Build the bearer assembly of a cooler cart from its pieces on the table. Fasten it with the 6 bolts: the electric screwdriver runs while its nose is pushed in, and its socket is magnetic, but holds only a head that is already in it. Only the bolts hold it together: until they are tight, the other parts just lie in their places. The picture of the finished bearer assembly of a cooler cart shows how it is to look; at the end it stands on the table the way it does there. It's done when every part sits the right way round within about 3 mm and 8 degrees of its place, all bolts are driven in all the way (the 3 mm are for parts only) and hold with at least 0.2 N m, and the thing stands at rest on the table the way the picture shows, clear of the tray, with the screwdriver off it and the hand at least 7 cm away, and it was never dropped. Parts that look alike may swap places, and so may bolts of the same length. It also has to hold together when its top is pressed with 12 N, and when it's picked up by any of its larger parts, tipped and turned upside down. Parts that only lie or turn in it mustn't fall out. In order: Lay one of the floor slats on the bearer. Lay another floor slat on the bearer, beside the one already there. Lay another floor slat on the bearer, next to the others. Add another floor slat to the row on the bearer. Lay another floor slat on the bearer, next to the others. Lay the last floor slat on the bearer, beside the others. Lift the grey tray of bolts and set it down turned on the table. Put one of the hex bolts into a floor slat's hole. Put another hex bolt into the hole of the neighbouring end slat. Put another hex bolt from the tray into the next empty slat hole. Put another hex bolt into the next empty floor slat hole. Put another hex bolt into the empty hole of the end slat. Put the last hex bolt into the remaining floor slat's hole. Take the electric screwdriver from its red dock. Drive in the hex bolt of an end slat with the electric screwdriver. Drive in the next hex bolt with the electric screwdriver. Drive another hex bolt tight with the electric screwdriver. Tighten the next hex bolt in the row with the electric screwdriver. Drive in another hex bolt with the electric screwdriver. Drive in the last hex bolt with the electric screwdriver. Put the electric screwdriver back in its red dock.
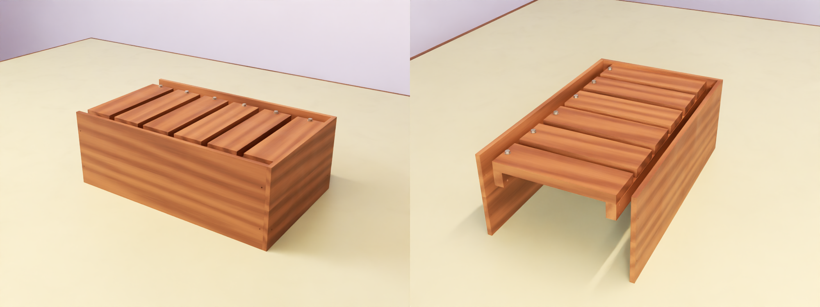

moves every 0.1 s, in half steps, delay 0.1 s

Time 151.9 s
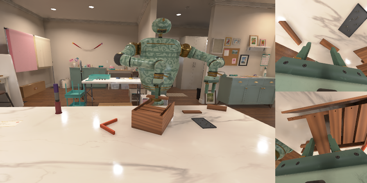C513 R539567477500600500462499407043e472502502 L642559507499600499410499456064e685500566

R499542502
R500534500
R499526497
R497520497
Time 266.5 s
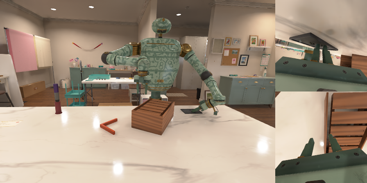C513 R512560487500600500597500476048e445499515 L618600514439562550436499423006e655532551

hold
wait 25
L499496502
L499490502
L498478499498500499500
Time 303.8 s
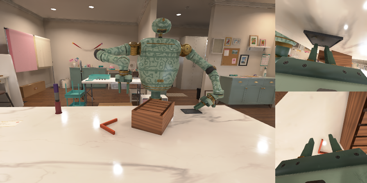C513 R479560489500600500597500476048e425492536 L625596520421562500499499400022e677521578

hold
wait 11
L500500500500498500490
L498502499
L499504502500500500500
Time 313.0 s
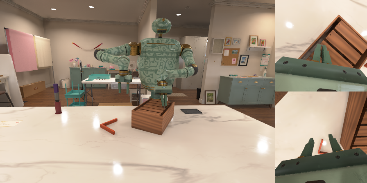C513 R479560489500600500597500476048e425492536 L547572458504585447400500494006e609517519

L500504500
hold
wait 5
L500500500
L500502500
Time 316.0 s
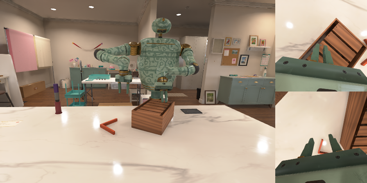C513 R479560489500600500597500476048e425492536 L547566459504585447400500494013e610515518

hold
hold
hold
hold
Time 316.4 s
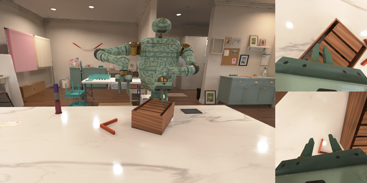C513 R479560489500600500597500476048e425492536 L547566459504585447400500494013e610515518

hold
hold
hold
hold
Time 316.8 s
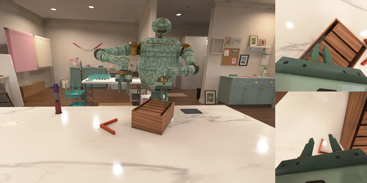C513 R479560489500600500597500476048e425492536 L547566459504585447400500494013e610515518

hold
hold
hold
hold
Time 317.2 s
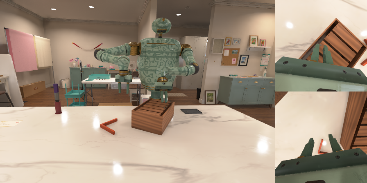C513 R479560489500600500597500476048e425492536 L547566459504585447400500494013e610515518

hold
hold
hold
hold
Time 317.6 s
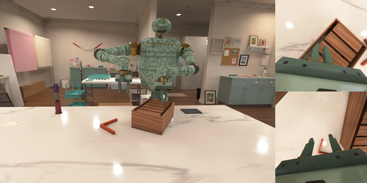C513 R479560489500600500597500476048e425492536 L547566459504585447400500494013e610515518

hold
hold
hold
hold
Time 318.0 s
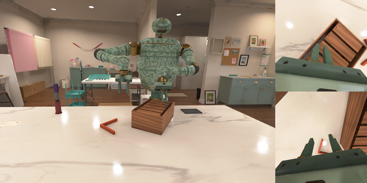C513 R479560489500600500597500476048e425492536 L547566459504585447400500494013e610515518

hold
hold
hold
hold
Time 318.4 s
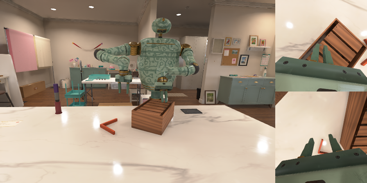C513 R479560489500600500597500476048e425492536 L547566459504585447400500494013e610515518

hold
hold
hold
hold
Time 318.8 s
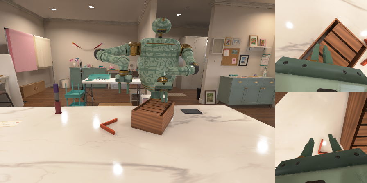C513 R479560489500600500597500476048e425492536 L547566459504585447400500494013e610515518

hold
hold
hold
hold
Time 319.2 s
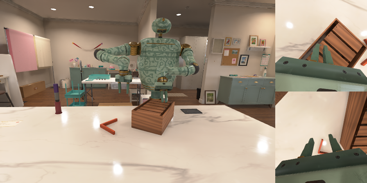C513 R479560489500600500597500476048e425492536 L547566459504585447400500494013e610515518

hold
hold
hold
hold
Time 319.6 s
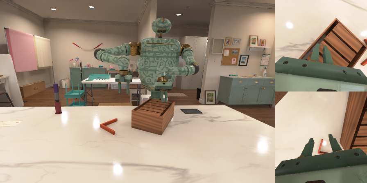C513 R479560489500600500597500476048e425492536 L547566459504585447400500494013e610515518

hold
hold
hold
hold
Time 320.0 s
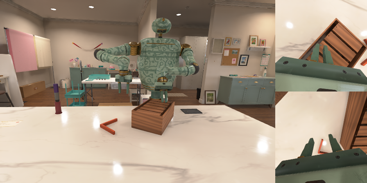C513 R479560489500600500597500476048e425492536 L547566459504585447400500494013e610515518

hold
hold
hold
hold
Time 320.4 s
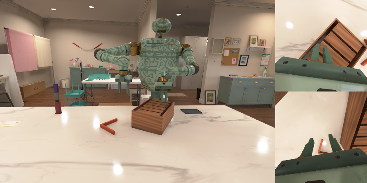C513 R479560489500600500597500476048e425492536 L547566459504585447400500494013e610515518

hold
hold
hold
hold
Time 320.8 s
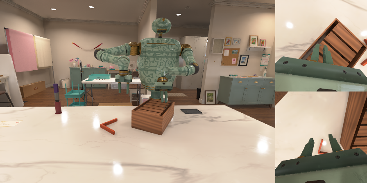C513 R479560489500600500597500476048e425492536 L547566459504585447400500494013e610515518

hold
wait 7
L505498504501500503500
L510496508503498503509
L521498517506496507500
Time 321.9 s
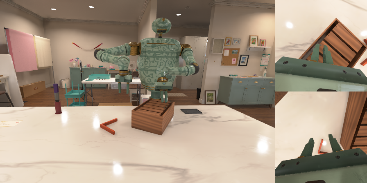C513 R479560489500600500597499476048e425492536 L548565459503585448400499493022e612515518

L534500528508494512500
L550506543512494518500
L563510554515490521500
L572514562518488524500
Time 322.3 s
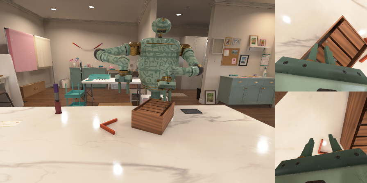C513 R479560489501600500597499476048e425492536 L558566468495589455401488488022e626519522

L577516566522488526500e606514543
L581518568525488525500
L583520569525486525500
L580518570526486523500
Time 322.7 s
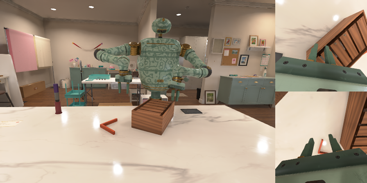C513 R479560489501600500597499476048e425492536 L572569480483593467406475477022e648522533

L580518570527486523500
L579516567528488522500
L581516568528486522500
L581516568529486520500
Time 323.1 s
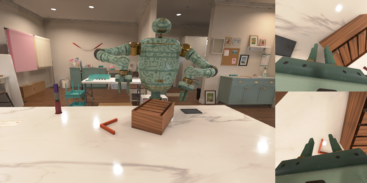C513 R479560489501600500597499476048e425492536 L589572494470594482414466462022e666519548

L581516568529488520500
L582516566530488518500
L581516568530486518500
L581516568532488517500
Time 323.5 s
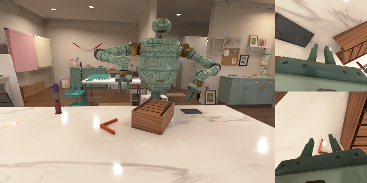C513 R479560489501600500597499476048e425492536 L608576510457590500425464445022e679512563

L579514567533488515500
L579512567531488514500
L580512570532490512500
L581514568534490513500
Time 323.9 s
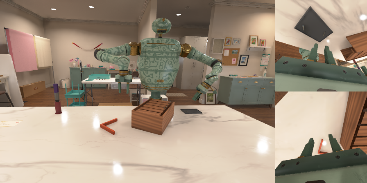C513 R479560489501600500597499476048e425492536 L623578522448584513433469432022e685503574

L580514565534490511500
L582512566535492509500
L581512568535492509500
L576514564533492509500
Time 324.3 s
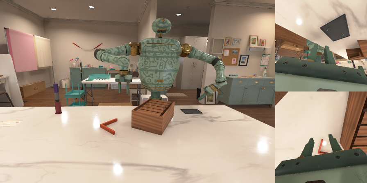C513 R479560489500600500597499476048e425492536 L641581536440574529440482422022e687500578

L569514559529494507500
L557514548526496506500
L541514537520498503500
L526512523513500501500
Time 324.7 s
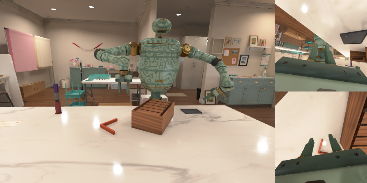C513 R479560489500600500597500476048e425492536 L655584547434564540445495417022e687502578

L515508512506500500500
L505504504503500499500
hold
hold
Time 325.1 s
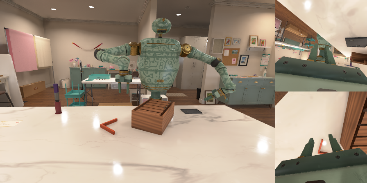C513 R479560489500600500597500476048e425492536 L657585549434562542445499416022e686503578

hold
hold
B500498497
B501491484
B502480466
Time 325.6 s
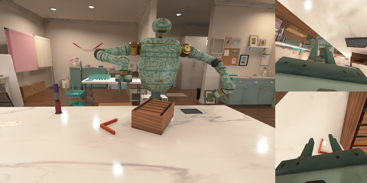C513 R478560489500600500597500475048e423492538 L657585548434562543445499417022e684503575

B502472452
B502468446
B502469447
B501476459
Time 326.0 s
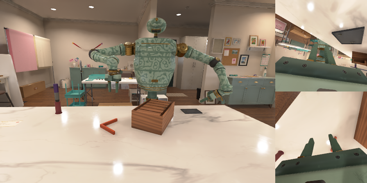C513 R451560499500600500592500462048e404492556 L637585532441562552433499425022e668503554

B501487478
hold
hold
hold
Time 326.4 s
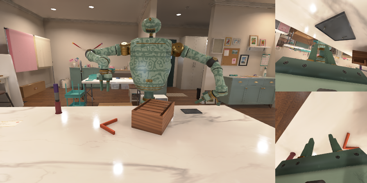C513 R442560504500600500590500457048e399492561 L629585526444562555429499429022e663503549

hold
hold
hold
hold
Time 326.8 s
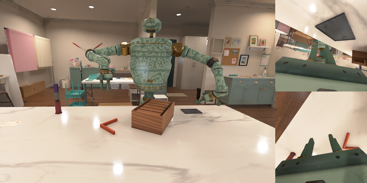C513 R442560504500600500590499457048e399492561 L629585526444562555429499429022e663503549

hold
hold
hold
L500502500
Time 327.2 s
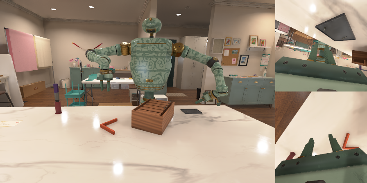C513 R442560504500600500590500457048e399492561 L629585526444562555429499429022e663503549

L500510500
L499520502
L497532501
L498538499
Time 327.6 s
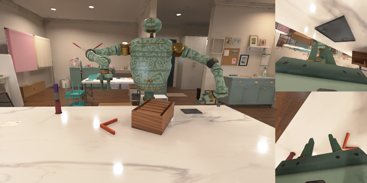C513 R442560504500600500590500457048e399492561 L629589526444562555429499429022e661506548

L498538499
L500530500
L500520500
L500512500
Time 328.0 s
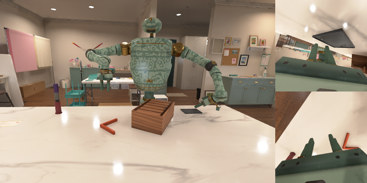C513 R442560504500600500590500457048e399492561 L629596526444562555429499429022e658511546

hold
hold
hold
hold
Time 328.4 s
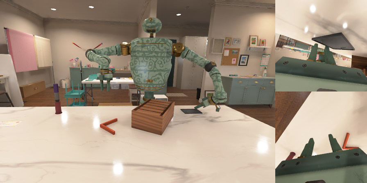C513 R442560504500600500590500457048e399492561 L629597526444562555429499429022e658512546

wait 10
L500500500500500500488
hold
L502502501
L501506503
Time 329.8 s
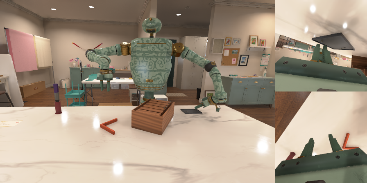C513 R442560504500600500590500457048e399492561 L629597526444562555429499429010e658512546

L501510503
L500512500
L500512500
L500510500
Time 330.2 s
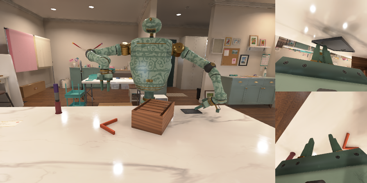C513 R442560504500600500590500457048e399492561 L629599526444562555429499429010e657514545

L499508502
hold
L500502500500500500490
hold
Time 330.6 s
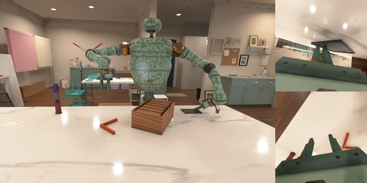C513 R442560504500600500590499457048e399492561 L629600526444562555429499429006e656514545

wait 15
L500500500
L500494500
L500482500498500499500
L497468497
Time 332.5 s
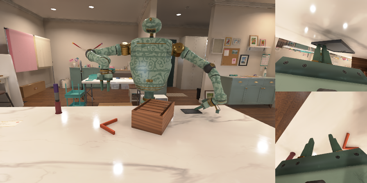C513 R442560504500600500590500457048e399492561 L629599526444562555429499429006e657513546

L490454492496500500500
L484438485492500499500
L478424479487502499500
L468416471485502499500
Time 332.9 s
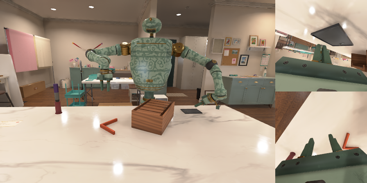C513 R442560504500600500590500457048e399492561 L626588524445566552429496430006e663503548

L462414464484502498500
L458414458481504499500
L453416454479504498500
L450420451477504498500
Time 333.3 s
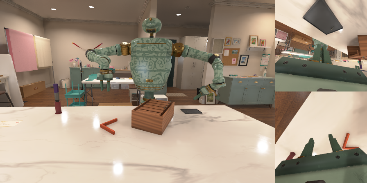C513 R442560504500600500590500457048e399492561 L618570516448573544427488433006e667492550

L446430447475504497500
L441444443474506494500
L435456436471508493500
L432468433469508492500
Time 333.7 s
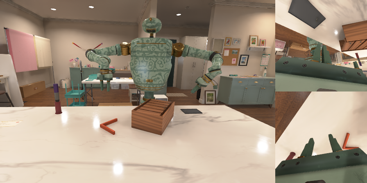C513 R442560504500600500590500457048e399492561 L606556504453582532423480439006e665492546

L429480430467508491500
L424492424465510491500
L423498421464510488500
L423500421465510486500
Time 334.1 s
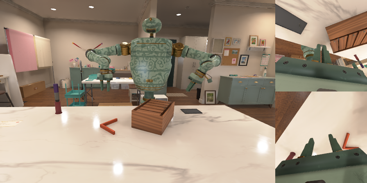C513 R442560504500600500590500457048e399492561 L589553487462592512417472452006e658500534

L423500423465510486500
L423502423465512484500
L424502424466512483500
L425502422467512481500
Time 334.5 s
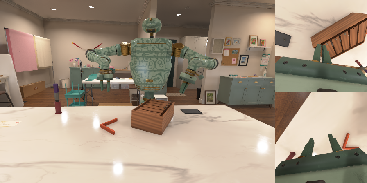C513 R442560504500600500590500457048e399492561 L572554471473596492410472467006e644507520

L426504424469510481500
L424512425469512481500
L426520426469512480500
L429526428470512478500
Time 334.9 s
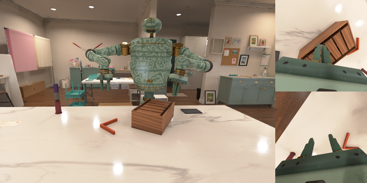C513 R442560504500600500590500457048e399492561 L558556457483595475405478479006e625511509

L430532430470510478500
L432534433472510478500
L438536438476510480500
L447538447479508481500
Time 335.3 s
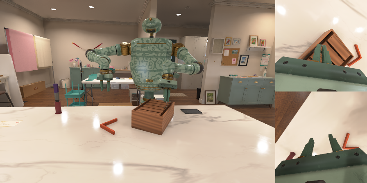C513 R442560504500600500590500457048e399492561 L542563440497590456401492490006e604513503

L463536462484506485500
L477530476489504489500
L488524487493502495500
L496518494
